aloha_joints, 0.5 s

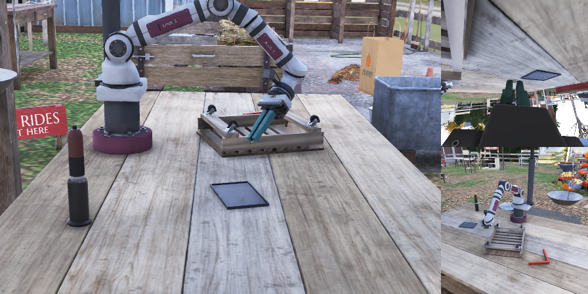R joints -1 61 77 -70 100 -52, 372 -148 77, -49 -62 -61, 69 -70 16, 6. Camera 271 -1607 475, 1 96 -28, 100 0 2
[-0.010, 1.057, 1.337, -1.217, 1.744, -0.900, 0.08]

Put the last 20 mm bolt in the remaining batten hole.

[-0.301, 0.869, 1.591, -1.145, 1.532, -0.074, 0.04]
